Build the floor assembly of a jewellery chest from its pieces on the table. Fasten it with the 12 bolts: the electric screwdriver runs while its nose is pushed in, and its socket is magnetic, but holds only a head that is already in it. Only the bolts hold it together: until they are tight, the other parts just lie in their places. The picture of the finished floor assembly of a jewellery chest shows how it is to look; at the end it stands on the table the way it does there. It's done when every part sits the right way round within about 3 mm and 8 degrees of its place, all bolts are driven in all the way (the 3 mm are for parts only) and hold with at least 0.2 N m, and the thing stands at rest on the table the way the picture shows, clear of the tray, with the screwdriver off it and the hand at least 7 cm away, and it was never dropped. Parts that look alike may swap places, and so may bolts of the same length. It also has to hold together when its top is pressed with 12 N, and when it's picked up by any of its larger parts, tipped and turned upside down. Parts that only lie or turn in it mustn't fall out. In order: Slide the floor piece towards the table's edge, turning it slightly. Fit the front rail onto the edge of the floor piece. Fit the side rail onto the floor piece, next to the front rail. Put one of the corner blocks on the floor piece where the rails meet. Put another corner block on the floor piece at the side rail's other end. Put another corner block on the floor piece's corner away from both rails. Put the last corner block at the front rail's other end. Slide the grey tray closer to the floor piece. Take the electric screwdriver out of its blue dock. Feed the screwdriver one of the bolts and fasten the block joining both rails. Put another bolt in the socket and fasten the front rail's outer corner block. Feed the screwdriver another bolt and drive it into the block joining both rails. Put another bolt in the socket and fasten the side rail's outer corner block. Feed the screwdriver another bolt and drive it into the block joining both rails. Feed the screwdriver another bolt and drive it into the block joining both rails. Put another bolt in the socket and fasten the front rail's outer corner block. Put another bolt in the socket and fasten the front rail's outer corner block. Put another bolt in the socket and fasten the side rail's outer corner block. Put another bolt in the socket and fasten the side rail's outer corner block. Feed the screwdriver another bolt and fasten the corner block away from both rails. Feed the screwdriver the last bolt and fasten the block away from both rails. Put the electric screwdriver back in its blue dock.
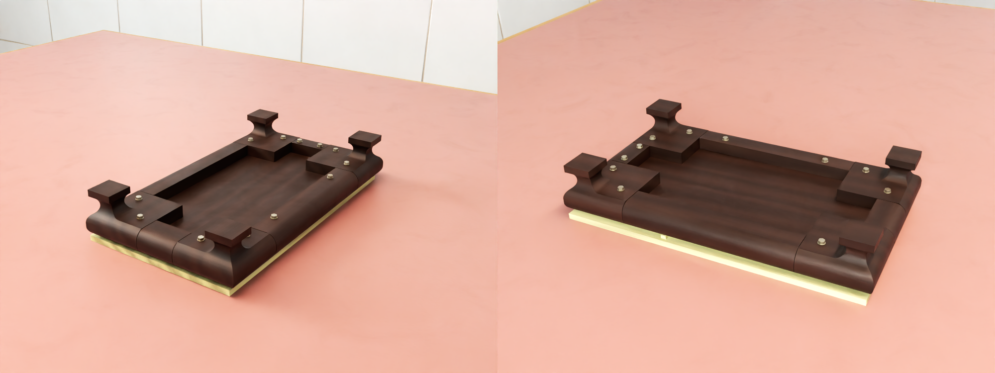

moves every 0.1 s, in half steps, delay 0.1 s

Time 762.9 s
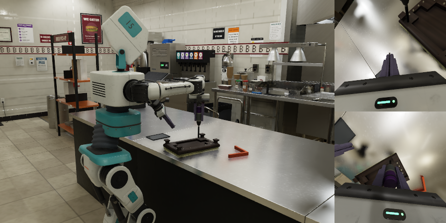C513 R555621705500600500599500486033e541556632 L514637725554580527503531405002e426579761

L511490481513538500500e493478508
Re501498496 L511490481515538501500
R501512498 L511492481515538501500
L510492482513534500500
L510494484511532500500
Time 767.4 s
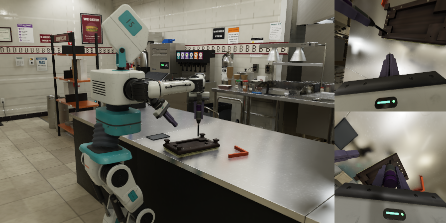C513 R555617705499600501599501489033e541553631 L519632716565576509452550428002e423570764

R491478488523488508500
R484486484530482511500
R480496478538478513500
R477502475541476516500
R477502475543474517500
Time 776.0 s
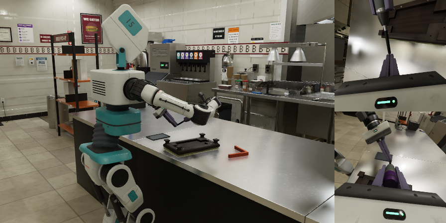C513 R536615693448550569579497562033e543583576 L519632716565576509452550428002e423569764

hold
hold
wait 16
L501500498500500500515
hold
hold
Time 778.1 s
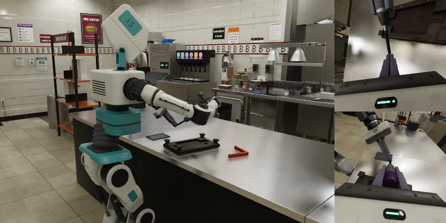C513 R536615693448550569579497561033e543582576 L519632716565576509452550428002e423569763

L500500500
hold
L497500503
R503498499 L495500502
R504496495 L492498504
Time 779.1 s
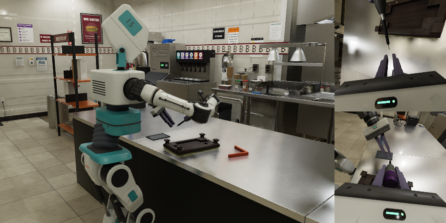C513 R536614690452556568582500557033e544580573 L511633719558581507446545429017e419567765

R468492476465524492500 L422534530496516543500
R462492474461526491500 L415538531494518547500
R461492473460528492500 L413540531494518547500
R461490473460530492500 L413540531494518547500e495486502
R459490473458530492500e518460551 L415538531495516545500
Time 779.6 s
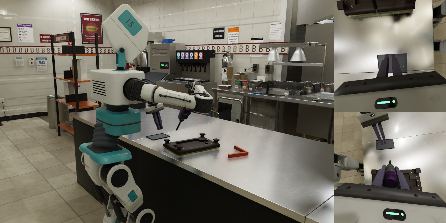C513 R526612683473581553594509534033e546568572 L489643727521598496423514438012e411561767

R459490471458530492500 L419536531496516543500e507500498
R460488469458530492500 L432536525496514535500
R461492467458530492500 L452534517497510527500
R462490470461528491500 L473526512499506515500
R463492472465526492500 L487520506502502507500
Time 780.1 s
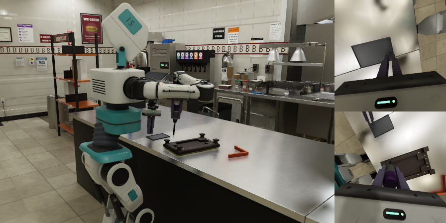C513 R515609674493597522600507503033e550557590 L472652734489599491416486448012e412561767

R468500476470522494500 L494510504501500503500
R477506481478516496500
R487512489488510498500
R491512495494504500500
R495508496
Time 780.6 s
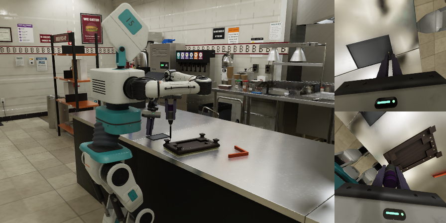C513 R509611669500600501599501486033e550553606 L470654735487599491416484449012e413562767

R498500499500500500500
R500498500
hold
hold
hold
hold
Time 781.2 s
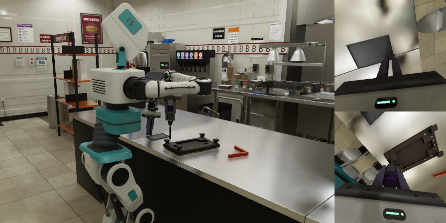C513 R508612669499600500599501486033e549553607 L470654735487599491416485449012e413562767

hold
hold
hold
hold
hold
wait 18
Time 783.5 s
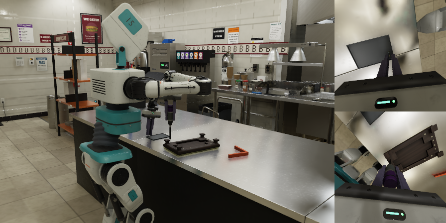C513 R508612669499600500599501486033e549553607 L470654735487599491416485449012e413562767

hold
hold
hold
hold
hold
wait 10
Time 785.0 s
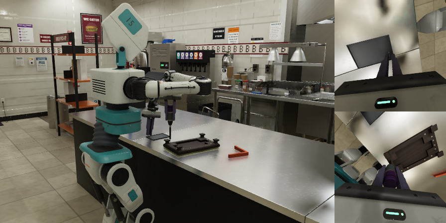C513 R508612669499600500599501486033e549553607 L470654735487599491416485449012e413562767

hold
hold
hold
hold
hold
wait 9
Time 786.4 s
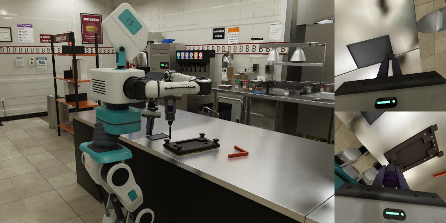C513 R508612669499600500599501486033e549553607 L470654735487599491416485449012e413562767

hold
hold
hold
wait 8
R500500500 L500502500
R502504501 L502506501500498500500
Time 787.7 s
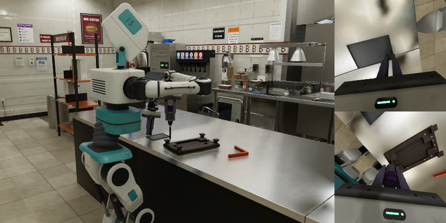C513 R508612669499600500599501486033e549553607 L470654735487599491416485449012e413562767

R502510501 L502508501
R500514500 L500508500500498500500
R500514500 L500510500
R500510500 L500510500
R500508500 L500508500
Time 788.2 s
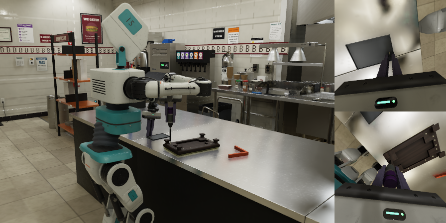C513 R509615669499600500599501486033e550555606 L471657735487599491416484447012e413563767

R500508500 L500506500500500500496
R500506500
R500508500
hold
hold
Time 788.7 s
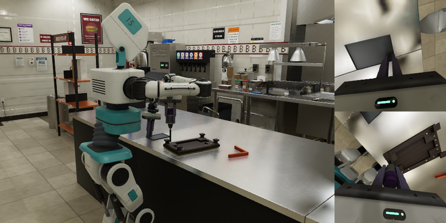C513 R509616669499600500599501486033e550556606 L471657735487599491416485447012e414564767

hold
hold
hold
hold
hold
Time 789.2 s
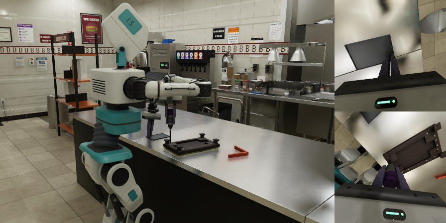C513 R509617669500600501599501486033e550556606 L471658735487599491416484447005e414564767

hold
L500500500502498501500
L500500500502494501500
L501500503502492501500
L501500503503492499500
L502502501505494493500
L502504501509496486500
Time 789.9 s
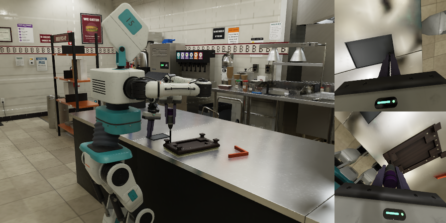C513 R509617669499600501599501486033e550556606 L471658735487599492419485443005e414564767

L499504502512498485500
L499504502511500487500
L500504500505500491500
hold
L500502500500500500500
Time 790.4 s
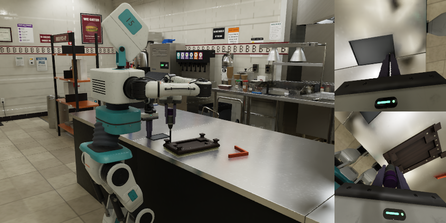C513 R509617669499600501599501486033e550556606 L471658735499600501419500441005e409564767

L498502499500500500495
hold
hold
hold
hold
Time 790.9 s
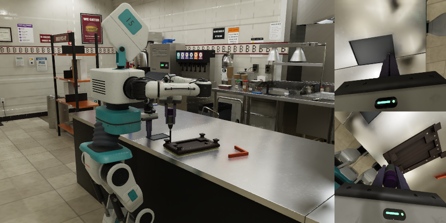C513 R509617669499600501599501486033e550556606 L471658735500600501419500441002e408564767

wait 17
R500500500 L502496501
R501502498 L504488499
R501504498 L512476496499498496500
R501506498 L520468490498496489500
R500508500 L533468484496494482500
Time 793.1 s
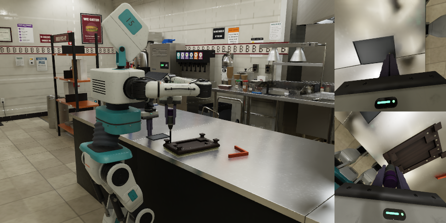C513 R509618669499600501599501486033e550556606 L473654735502600500420502440002e408563768

R500508500 L550470479493492476500
R500510500 L561472473491492471500
R500512500 L566472470492490468500
R498514499 L568474471493488466500e496504501
R499514497 L569474473491490465500
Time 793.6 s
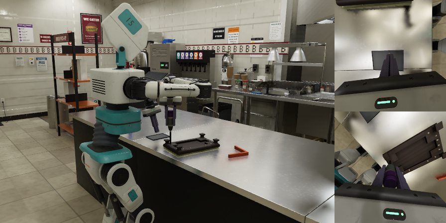C513 R509620669500600501599501486033e550558606 L488646728528596496428518433002e406563768

L568474475491490465500
L566476475491488465500
L566474475491488465500
R498512499 L566472475492490468500
L566472476494490468500
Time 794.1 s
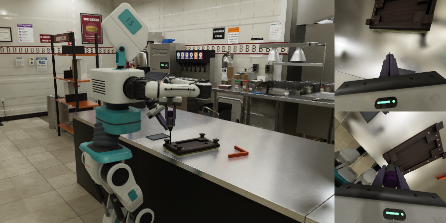C513 R509620669500600501599500486033e550558606 L506639721557582493444533424002e406567767

R499512497 L560474481494490470500
L548478485494492475500
L536482487496494482500e506520494
L522488493498496489500
hold
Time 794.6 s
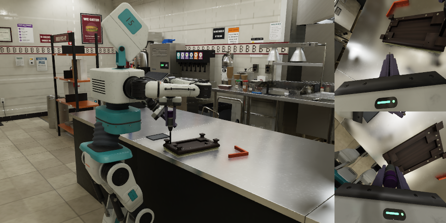C513 R509621669500600501599500486033e550558606 L519633716574567494458540419002e409576765

R500512500
hold
hold
hold
hold
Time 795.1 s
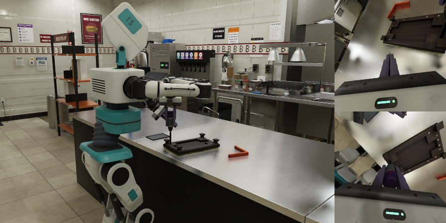C513 R509621669500600501599500486033e549558606 L519633716575566494458540418002e409576764

hold
hold
R501512498
hold
hold
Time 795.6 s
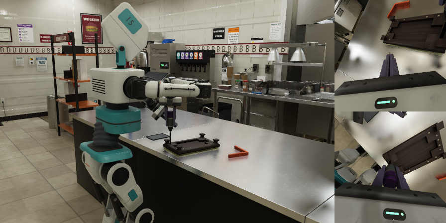C513 R509621669500600501599500486033e550558606 L519633716575566494458540418002e409576765

hold
R499512497
hold
hold
R501512498
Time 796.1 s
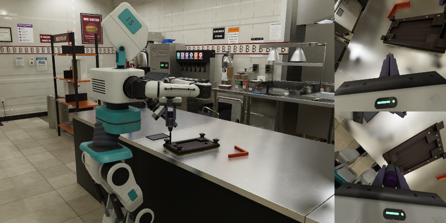C513 R509621669500600501599500486033e550558606 L519633716575566494458540418002e409576765

hold
hold
hold
hold
R501512498
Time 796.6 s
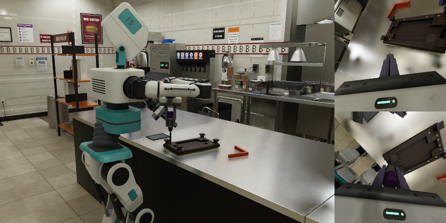C513 R509621669500600501599501486033e550558606 L519633716575566494458540418002e409576765

hold
hold
hold
R501512498
hold
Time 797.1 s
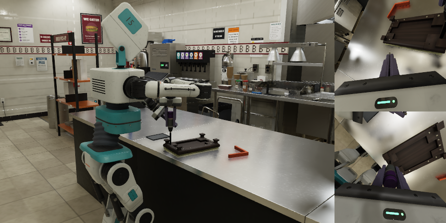C513 R509621669499600501599501486033e550558606 L519633716575566494458540418002e409576765

hold
R500512500
hold
R501512498
R501512498
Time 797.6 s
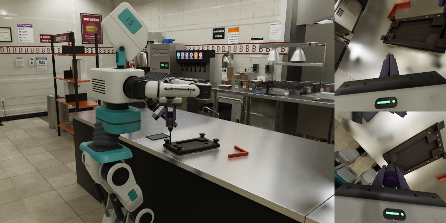C513 R509622669500600500599500486033e549558606 L519633716575566494458540418002e409576764

hold
hold
hold
R501512498
hold
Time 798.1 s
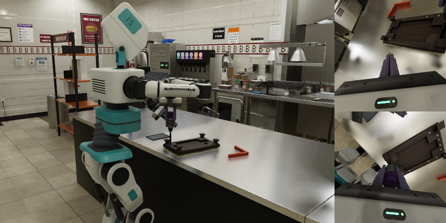C513 R509622669499600501599501486033e550558606 L519633716575566494458540418002e409576765

hold
hold
hold
hold
hold
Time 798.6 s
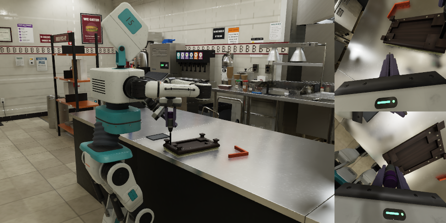C513 R509622669499600501599501486033e550558606 L519633716575566494458540418002e409576765

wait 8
R501510498
R501508498
R501506498498498499500
R501502498
R501496498498498499500
R501492498
R501484498500498500500
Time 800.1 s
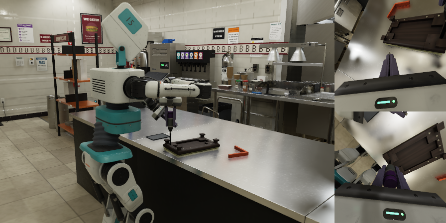C513 R509621669500600501599501487033e550558606 L519633716575566494458540418002e409576765

R502470501
R504464506504496501500
R514466514511490504500
R526470522519484507500
R536476532526478509500
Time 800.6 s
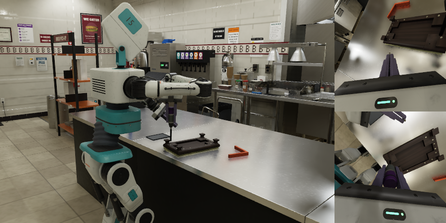C513 R510614670498600504600502492033e550555604 L520633716575566494458540418002e409576765

R544482539534474512500
R549484541538470513500
R550486539540468514500
R550488539540468512500
R548488538540468512500
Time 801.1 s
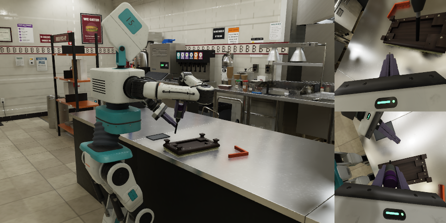C513 R522609680482593533597512520033e550561587 L520633716575566494458540418002e409576765

R548488538540468512500
R545490535537472511500
R533496533530478506500
R519500530522484504500
R507504524514490503500
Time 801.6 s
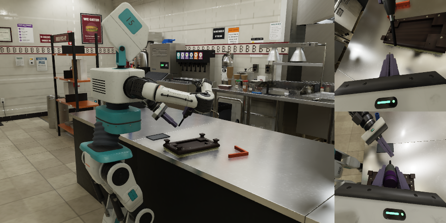C513 R534607690460574554586510549033e548570581 L520633716575566494458540418002e409576765

R502506513506494502500
R498502506
hold
hold
hold
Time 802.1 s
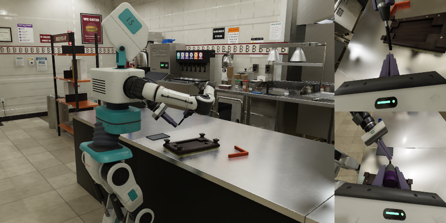C513 R535608694456570556583509554033e547572584 L520633716575566494458540418002e409576765

hold
R500500500502500501500
hold
hold
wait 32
R499496504496508505500
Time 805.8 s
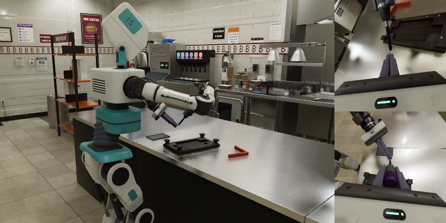C513 R535609694456570557583508554033e547573584 L520633716575566494458540418002e409576765

R495494509488520517500
R492494512480532527500 L500500500
R495498509474542533500
R499500504472548537500
R500500500472548539500
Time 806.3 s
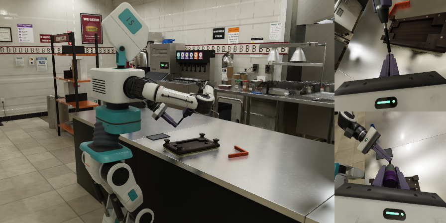C513 R534608696456570557590531532033e548571585 L520633716575566494458540418002e409576765

R500500500472548539500
R499500502470548538500
R497500501470546536500e504484499
R499498502473544535500 L500498500
R500500500476540532500
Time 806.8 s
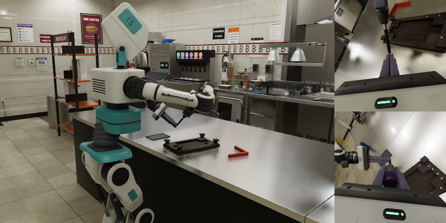C513 R533608696457570557575563479033e549569585 L520633716575566494458540418002e409577765

R500500500479536529500
R498502499489518513500
R497502501505488491500
R497502501519468475500
R497500501524460468500 L501498498
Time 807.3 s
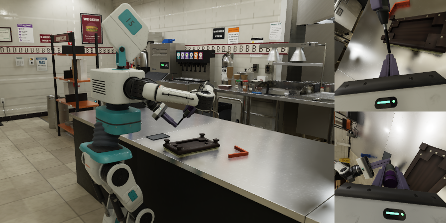C513 R534608697457570557558570458033e549568585 L519633716575566495458540418002e409577765

R497500501526458467500
R497500501526456467500
R497500501526456467500
R499498502526458467500
R498500499526458467500
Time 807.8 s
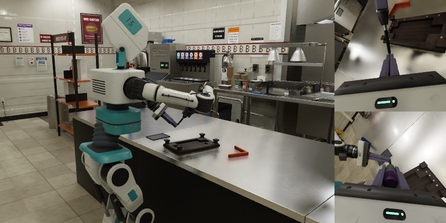C513 R534609697457570557586551502033e548570585 L520633716575566494458540418002e409577765

R498498499526458467500
R500498500524458468500
R499500502523460470500
R499500502523462470500
R498500499523464472500
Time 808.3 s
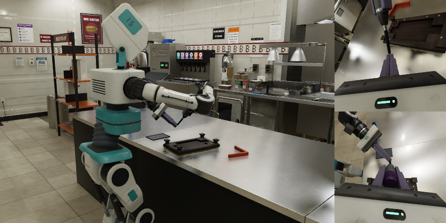C513 R534609697456570556587518545033e548573586 L520633716575566494459540418001e409577765

R498500499518472479500
hold
hold
R499500502500500500500
hold
hold
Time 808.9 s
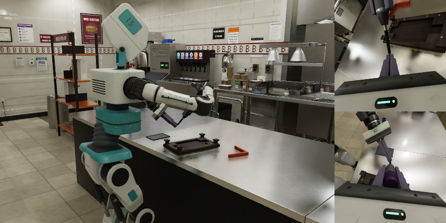C513 R534609697456570556578498563033e548574586 L519633716575566494459540418002e409577765

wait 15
L501500498499500497515
hold
hold
L500500500
hold
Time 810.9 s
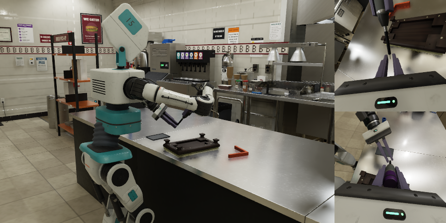C513 R533609697456570556578498563033e548574586 L520633716575565494459540418017e409577765

R501496498 L497500501
L495500502
R502492494 L490498503
R503490492498502499500 L484498509499498502500
R500488487494506498500 L474498520497494508500
R493490485488512498500 L464500536495486513500e476474508
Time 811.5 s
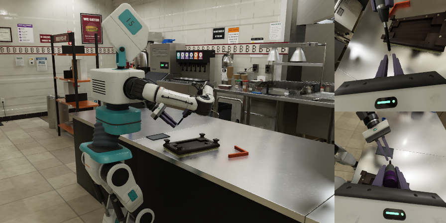C513 R534608696457571556579499562033e548573586 L517632717575566495459539417017e407577765

R485492482480520495500 L454500552491478518500
R475498481473526493500 L446504564489472524500
R467500480467530492500 L439506570487468530500
R463500479464534494500 L439506572487466531500
R462498476465536492500 L442504569487466530500e477470505
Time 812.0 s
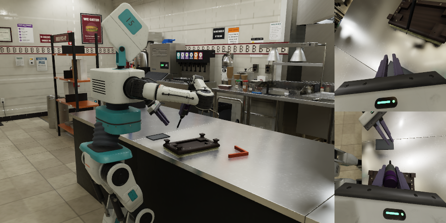C513 R528607691474585545591506541033e549566586 L503633733559581504474523406017e398569767

R462498474465536492500 L449502561489470526500
R462498474463536491500e503456563 L461502546491478518500
R464500475463536491500 L474502531495484513500
R464500475465534492500 L486500514497492508500
R464504477468532493500 L497500503
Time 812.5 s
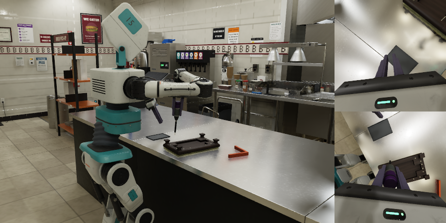C513 R517607683494598518600505506033e550555601 L492634746542590508492512401017e393564768

R471508481475526493500
R477512486482518496500
R486516491490512499500
R493514495
hold
